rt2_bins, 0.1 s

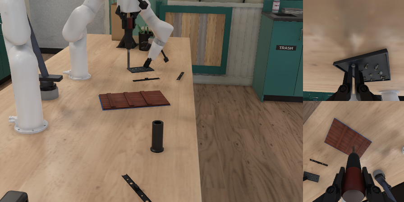R 402 -29 373, 0 1 -100, -64 -77 0, 34. L 425 571 33, -46 2 -89, 2 -100 -4, 4. Camera 629 -1479 593, -8 93 -37, 100 9 2

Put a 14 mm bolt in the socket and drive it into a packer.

0 128 128 128 128 128 128 255 128 128 127 128 128 128 235
